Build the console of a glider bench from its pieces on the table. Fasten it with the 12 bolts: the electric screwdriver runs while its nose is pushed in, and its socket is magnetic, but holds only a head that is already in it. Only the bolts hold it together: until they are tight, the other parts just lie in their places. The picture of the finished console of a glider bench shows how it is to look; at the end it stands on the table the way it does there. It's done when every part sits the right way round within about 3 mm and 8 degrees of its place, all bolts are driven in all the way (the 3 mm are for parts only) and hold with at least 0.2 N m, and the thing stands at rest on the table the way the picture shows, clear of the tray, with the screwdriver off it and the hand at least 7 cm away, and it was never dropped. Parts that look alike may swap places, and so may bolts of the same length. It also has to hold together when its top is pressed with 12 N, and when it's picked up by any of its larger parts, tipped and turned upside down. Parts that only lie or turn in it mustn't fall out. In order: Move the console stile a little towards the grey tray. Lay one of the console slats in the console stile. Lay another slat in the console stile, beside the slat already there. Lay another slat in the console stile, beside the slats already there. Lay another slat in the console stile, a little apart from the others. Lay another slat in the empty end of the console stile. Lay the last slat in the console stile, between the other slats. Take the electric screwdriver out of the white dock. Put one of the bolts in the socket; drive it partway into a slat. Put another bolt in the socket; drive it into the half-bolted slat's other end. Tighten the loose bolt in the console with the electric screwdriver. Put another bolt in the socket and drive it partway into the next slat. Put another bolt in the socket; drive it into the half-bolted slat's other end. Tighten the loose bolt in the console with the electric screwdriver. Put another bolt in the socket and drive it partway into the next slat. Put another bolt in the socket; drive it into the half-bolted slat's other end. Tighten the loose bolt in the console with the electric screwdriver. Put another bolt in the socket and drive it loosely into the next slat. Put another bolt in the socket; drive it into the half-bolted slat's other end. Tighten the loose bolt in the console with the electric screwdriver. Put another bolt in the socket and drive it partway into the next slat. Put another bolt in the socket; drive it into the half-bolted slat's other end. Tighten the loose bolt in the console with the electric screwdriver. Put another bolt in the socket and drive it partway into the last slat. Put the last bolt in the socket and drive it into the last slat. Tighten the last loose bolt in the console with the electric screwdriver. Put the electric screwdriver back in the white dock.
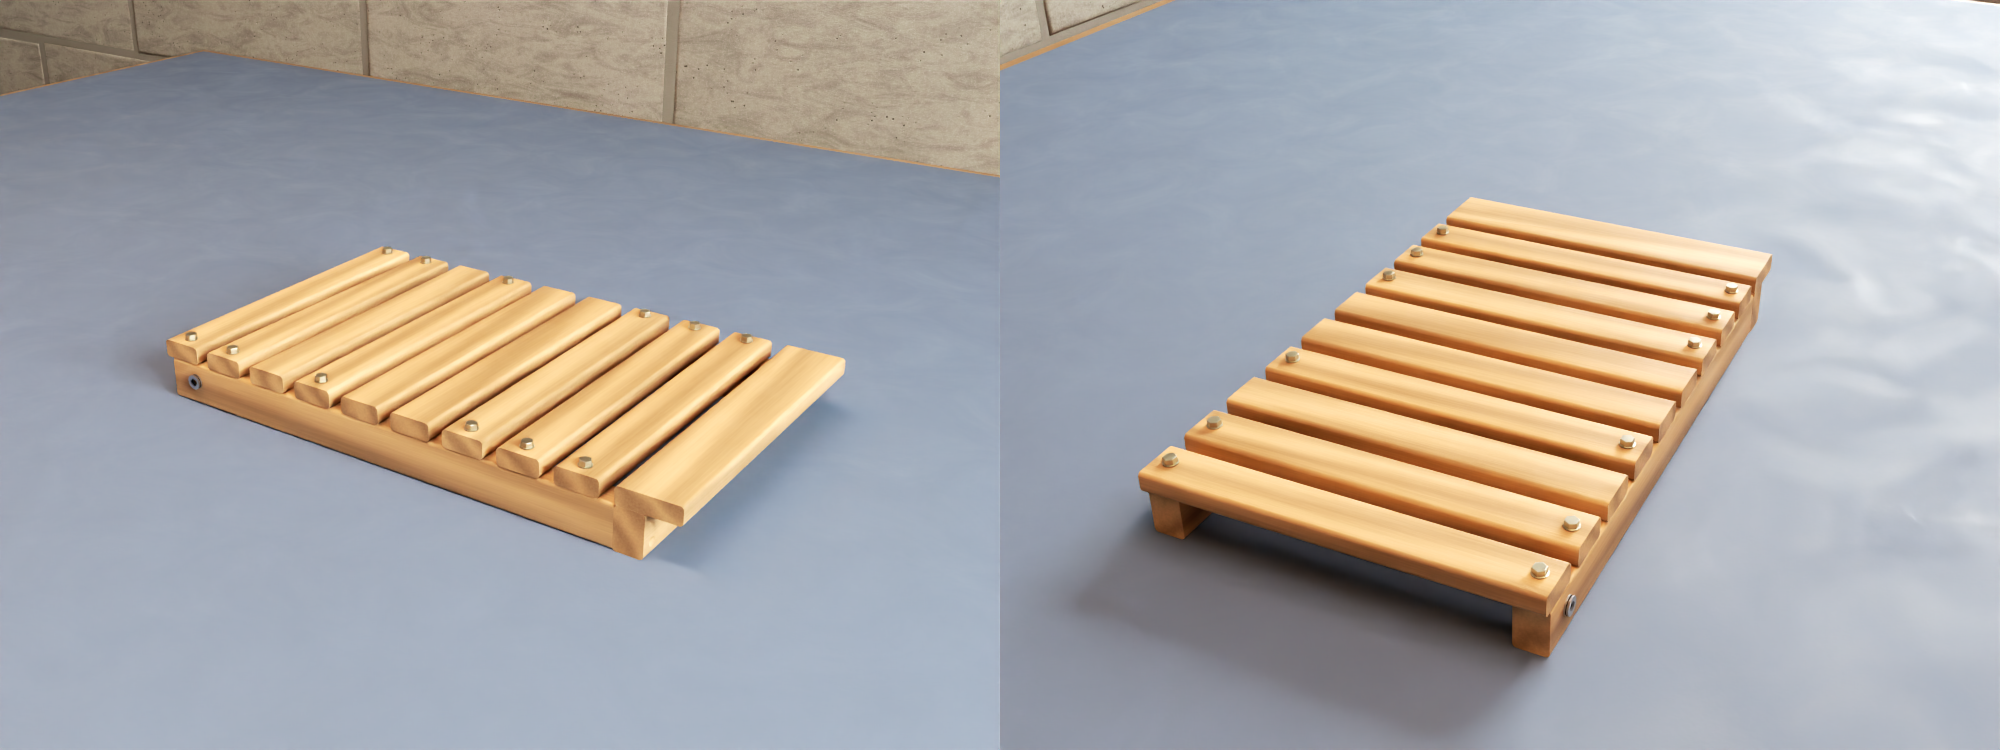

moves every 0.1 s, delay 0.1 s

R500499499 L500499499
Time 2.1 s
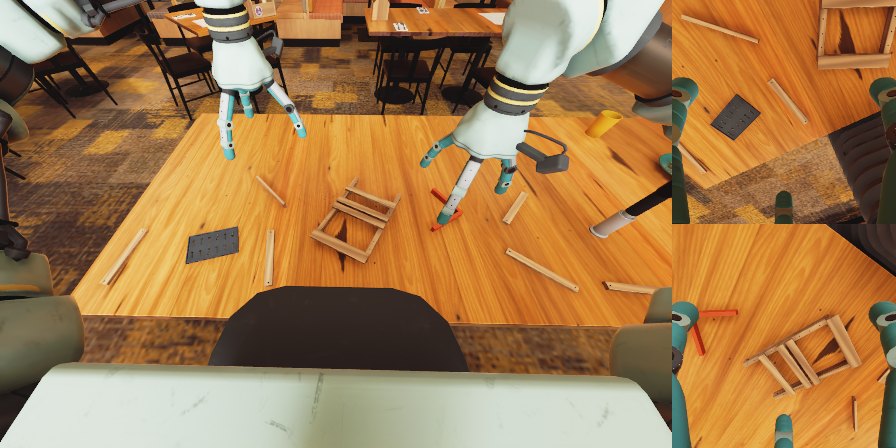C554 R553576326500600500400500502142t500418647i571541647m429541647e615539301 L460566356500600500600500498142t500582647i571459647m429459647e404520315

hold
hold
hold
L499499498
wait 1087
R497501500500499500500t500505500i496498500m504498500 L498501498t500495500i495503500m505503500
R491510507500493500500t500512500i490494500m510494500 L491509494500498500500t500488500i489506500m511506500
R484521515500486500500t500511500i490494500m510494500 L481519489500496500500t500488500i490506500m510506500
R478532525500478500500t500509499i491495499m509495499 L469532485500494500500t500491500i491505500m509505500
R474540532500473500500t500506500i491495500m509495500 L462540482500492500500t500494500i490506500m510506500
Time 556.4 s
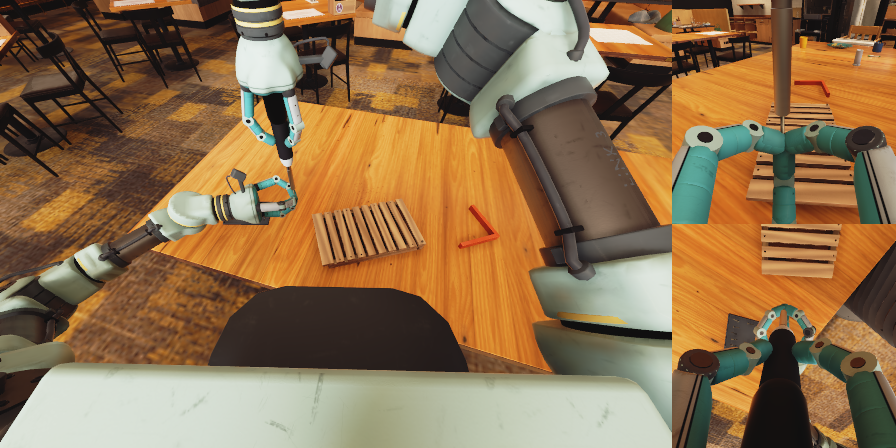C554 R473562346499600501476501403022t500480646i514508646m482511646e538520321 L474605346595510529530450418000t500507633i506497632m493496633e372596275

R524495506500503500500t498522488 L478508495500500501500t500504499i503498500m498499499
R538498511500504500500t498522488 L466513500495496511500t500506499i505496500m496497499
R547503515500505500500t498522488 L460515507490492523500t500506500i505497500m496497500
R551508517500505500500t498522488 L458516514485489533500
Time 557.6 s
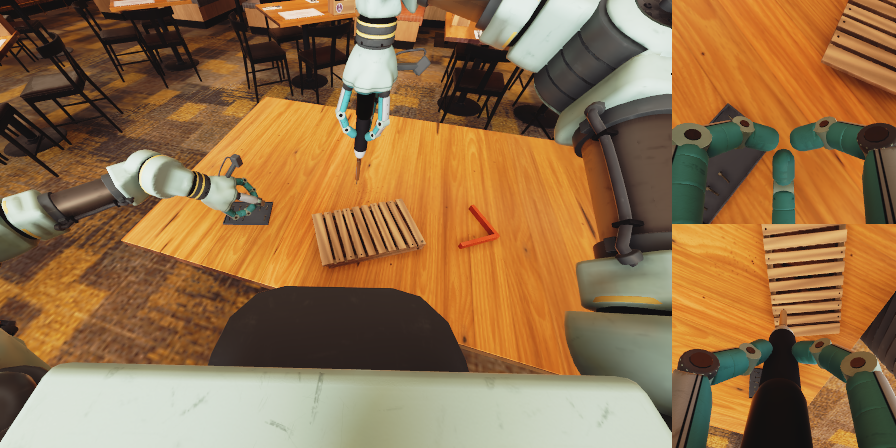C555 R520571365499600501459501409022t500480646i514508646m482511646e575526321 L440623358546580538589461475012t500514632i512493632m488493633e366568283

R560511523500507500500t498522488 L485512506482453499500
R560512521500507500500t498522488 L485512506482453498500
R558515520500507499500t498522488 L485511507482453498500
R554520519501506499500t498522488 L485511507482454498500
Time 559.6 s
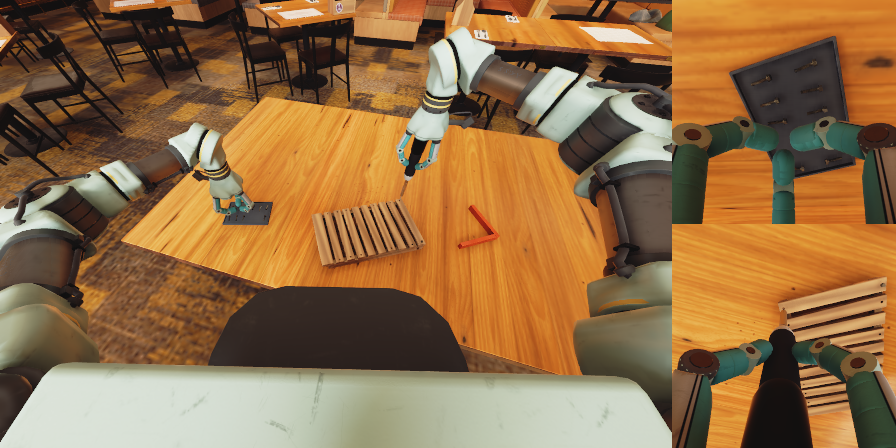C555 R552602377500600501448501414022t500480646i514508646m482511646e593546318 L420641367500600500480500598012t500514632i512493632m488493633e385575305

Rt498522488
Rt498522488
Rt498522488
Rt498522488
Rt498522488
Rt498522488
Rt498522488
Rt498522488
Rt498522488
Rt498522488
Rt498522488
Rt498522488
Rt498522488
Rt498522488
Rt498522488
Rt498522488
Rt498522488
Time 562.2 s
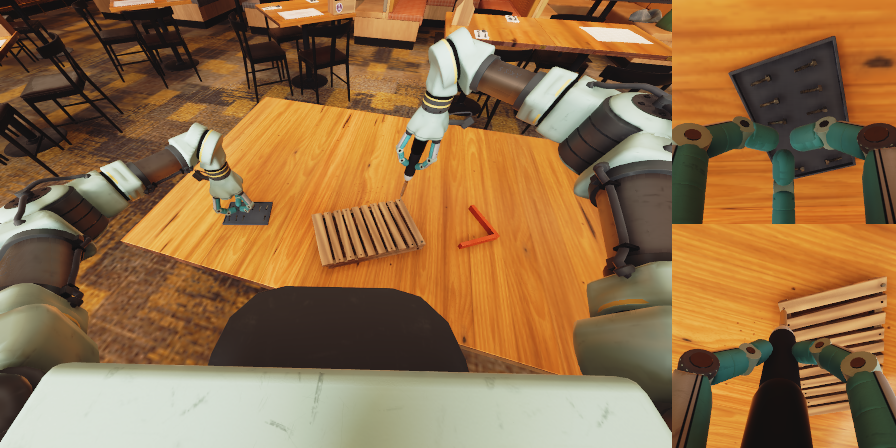C555 R552602377500600502448501414022t500480646i514508646m482511646e593546318 L420641367500600500480500598012t500514632i512493632m488493633e385575305

Rt498522488
Rt498522488
Rt498522488
Rt498522488
Rt498522488
Rt498522488
Rt498522488
Rt498522488
R500500499t498522488
R500502499t498522488i480489487
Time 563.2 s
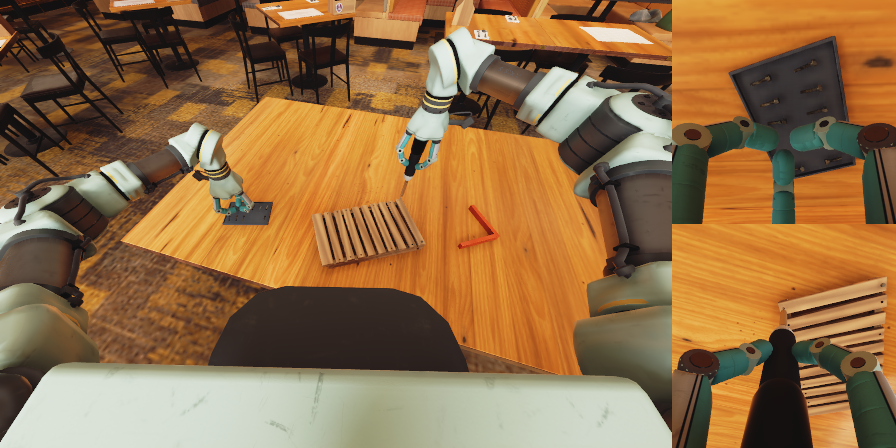C555 R552602377500600502448501414022t500480646i514508646m482511646e593546318 L420641367500600500480500598012t500514632i512493632m488493633e385575305

R500503499t498522489
R501502499t498522488
R501501499t498522488
R501501498t498522488m524482483
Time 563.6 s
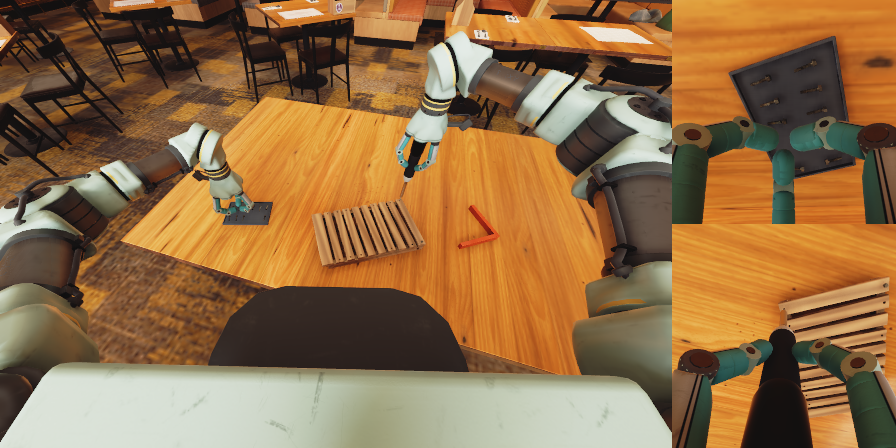C555 R552604377500600502448501414022t500481646i514508646m482511646e593547318 L420641367500600500480500598012t500514632i512493632m488493633e385575305

R500501498t498522488
R500502498t498522488
R499502499t498522488
R499502498t498522488
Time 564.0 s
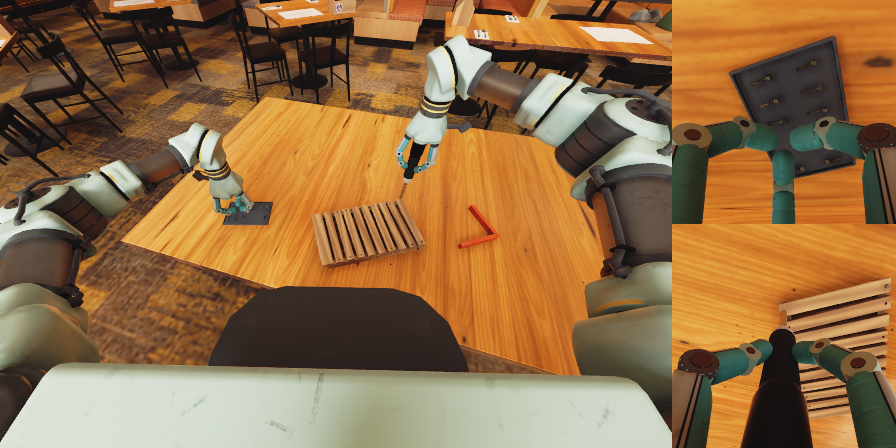C555 R552605377500600501448501414022t500481646i514508646m482511646e593548318 L420641367500600500480500598012t500514632i512493632m488493633e385575305

Rt498522488
R500499498t498522488
Rt498522488
Rt498522488
Rt498522488
Rt498522488
Rt498522488
Rt498522488
Rt498522488
Rt498522488
Rt498522488
Rt498522488
Rt498522488
Rt498522488
Rt498522488
Rt498522488
Rt498522488
R500498498t498522488
R501500498t498522488
R501501498t498522488
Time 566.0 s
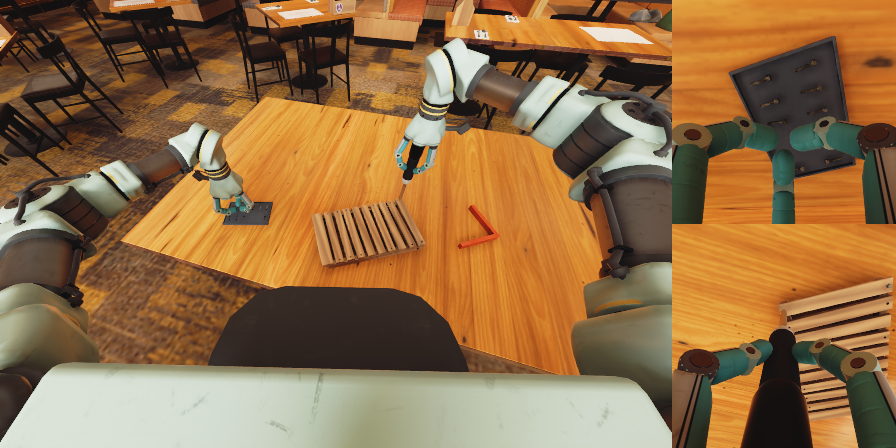C555 R551606377500600502448501414022t500481646i514508646m482511646e593549318 L420641367500600500480500598012t500514632i512493632m488493633e385575305

R501502498t498522488
Rt498522488
Rt498522488m525482483
Rt498521489
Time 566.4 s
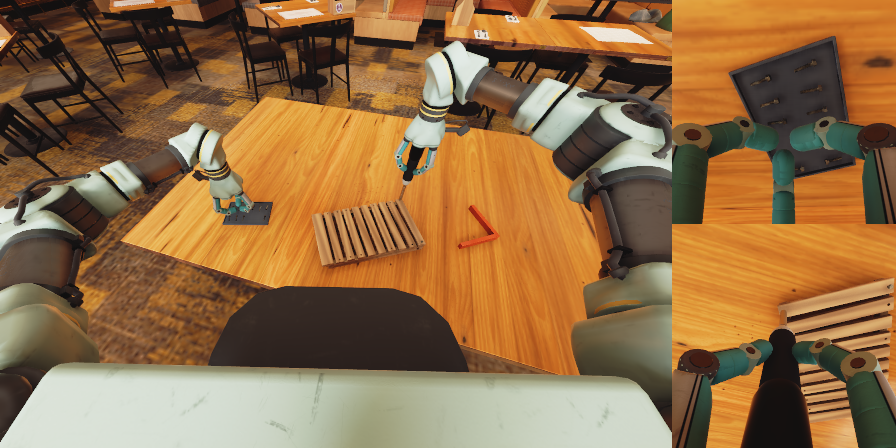C555 R552607377500600502448501414022t500480646i514508646m482511646e593549318 L420641367500600500480500598012t500514632i512493632m488493633e385575305

Rt498521489
Rt498522488
Rt498522488
Rt498521489
Rt498521489
Rt498521489
R500499499t498522488
Rt498522488
Rt498521489
Rt498521489
Rt498521489
Rt498521488
R500499498t498521488
Rt498521488
R500499497t498521489
R500499497t498521489
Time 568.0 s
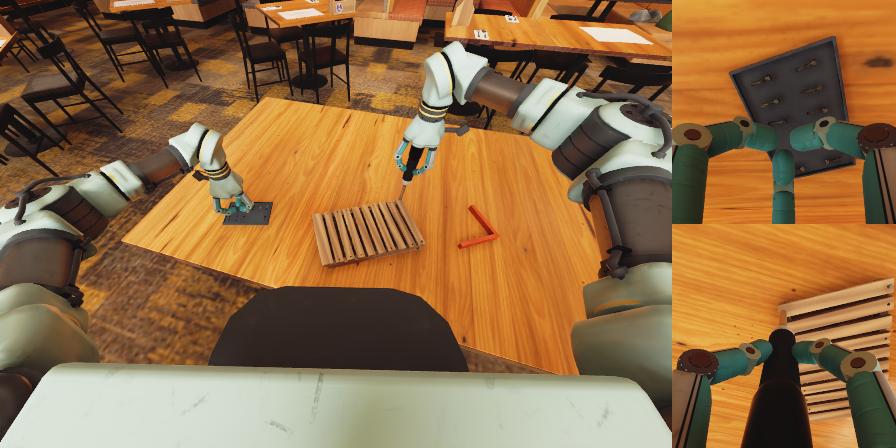C555 R551607377500600502448501414022t500480646i514508646m482511646e593549318 L420641367500600500480500598012t500514632i512493632m488493633e385575305

R499499497t498521489
Rt498521489
Rt498521489
Rt498521489
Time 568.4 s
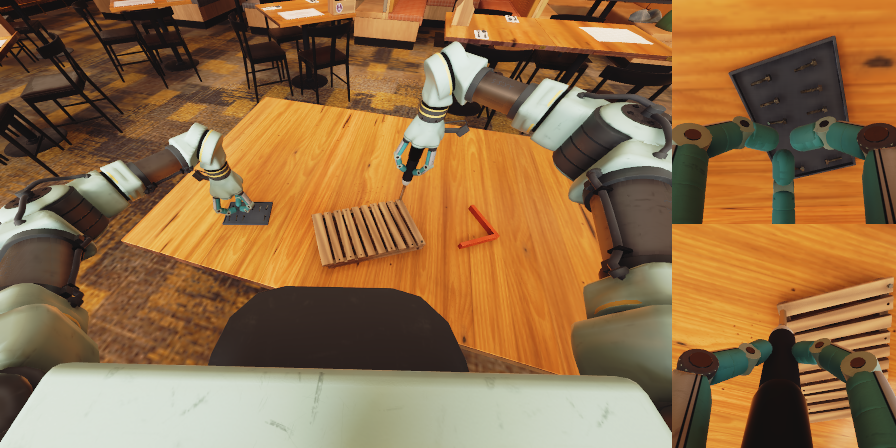C555 R551607377500600502448502414022t500480646i514508646m482511646e593549318 L420641367500600500480500598012t500514632i512493632m488493633e385575305

Rt498521489
Rt498521489
Rt498521489
Rt498521489
Rt498521489
Rt498521489
Rt498521489
Rt498521489
Rt498521489
Rt498521489
Rt498521489
Rt498521489
Rt498521489
R501500499t498521489
R502501500t498521489
R502502500t498521490
R502503499t498521489
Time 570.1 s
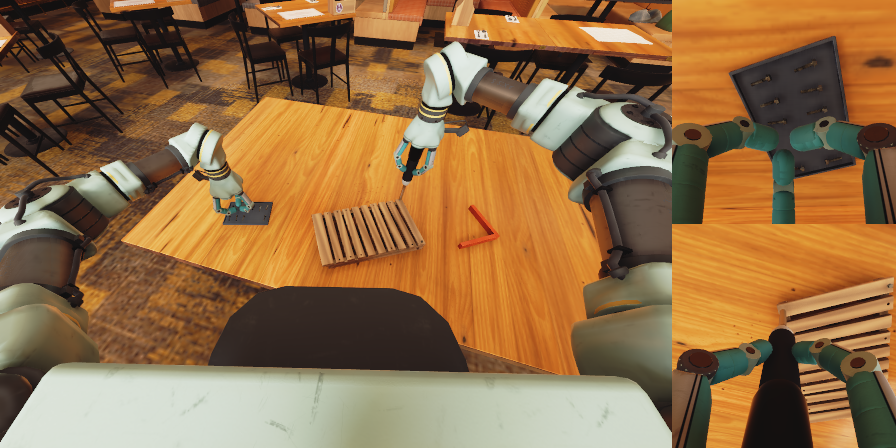C555 R551607377500600502448502414022t500480646i514508646m482511646e593549318 L420641367500600500480500598012t500514632i512493632m488493633e385575306

R501504499t498521489
R501504498t498521489
R501504499t498521489
R501504499t498521489
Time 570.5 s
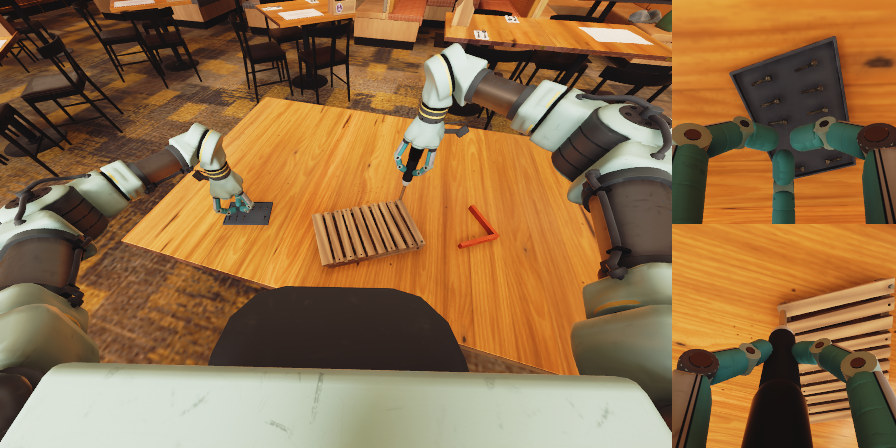C554 R551608377500600502448501414022t500480646i514508646m482511646e593550318 L420641367500600500480500598012t500514632i512493632m488493633e385575306

R501504499t498521489
Rt498521489
Rt498521489
Rt498521489
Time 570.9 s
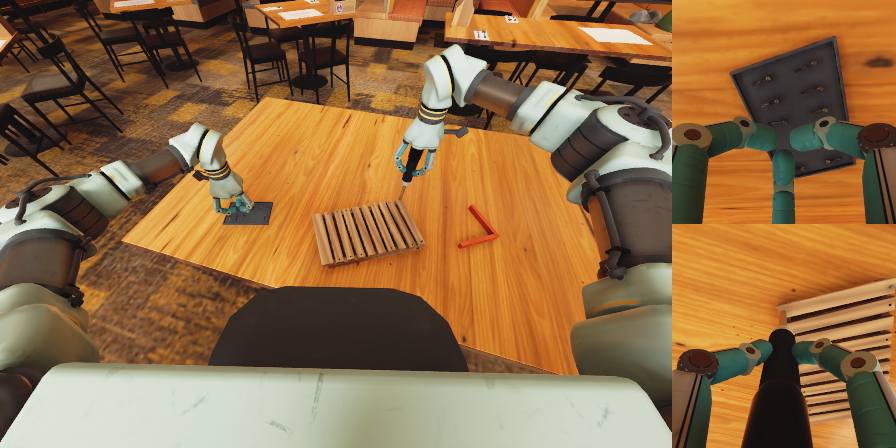C554 R551608377500600502448501414022t500480646i514508646m482511646e593550318 L420641367500600500480500598012t500514632i512493632m488493633e385575306

Rt498521489
Rt498521489
Rt498521489
Rt498521489
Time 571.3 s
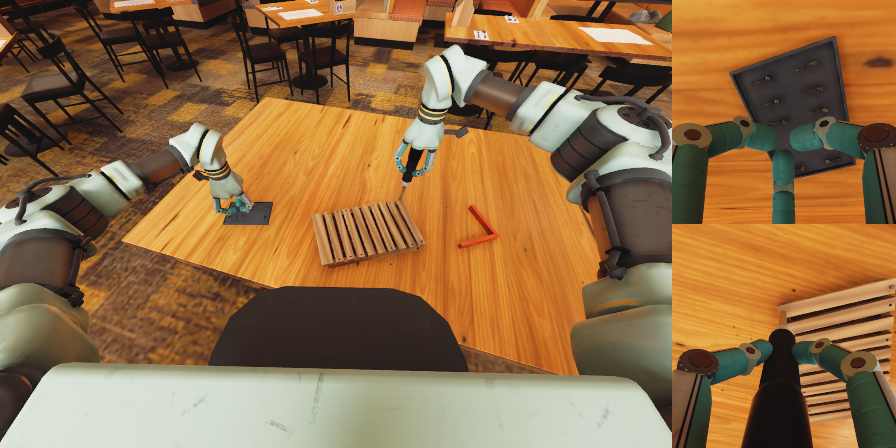C554 R551608377500600502448501414022t500480646i514508646m482511646e593550318 L420641367500600500480500598012t500514632i512493632m488493633e385575306

R502503499t498521489
Rt498521489
Rt498521489
R501503498t498521489i481488488m524483484
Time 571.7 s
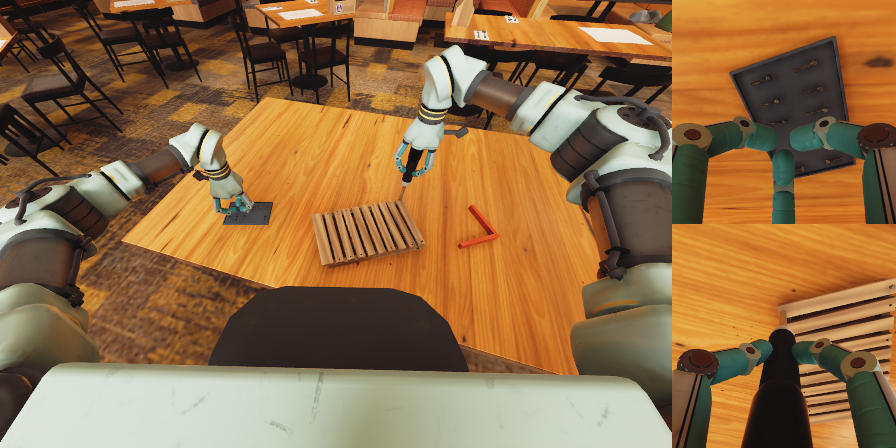C554 R552608377500600502448501414022t500480646i514508646m482511646e593550318 L420641367500600500480500598012t500514632i512493632m488493633e385575306

Rt498521489
Rt498521489m525482483
Rt498521489m525482482
R501502499t498521490m525482483
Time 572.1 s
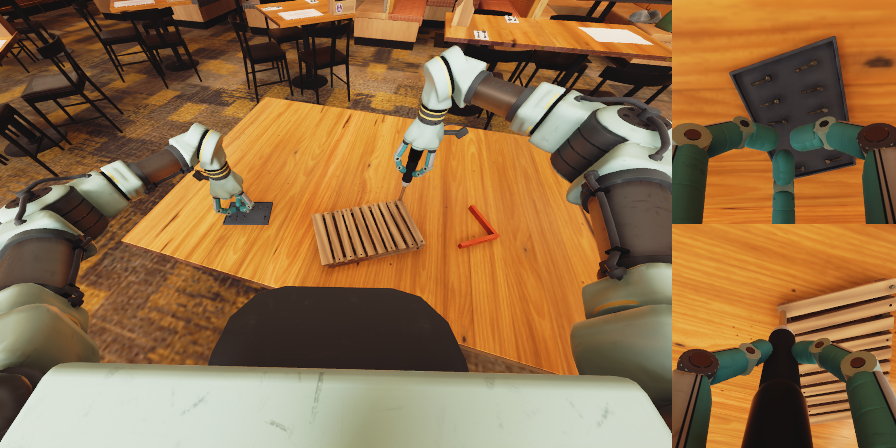C554 R552608377500600502448501414022t500480646i514508646m482511646e593550318 L420641367500600500480500598012t500514632i512493632m488493633e385575306

Rt498521489m524482483
Rt498521489m524483484
Rt498521489
Rt498521489m524482483
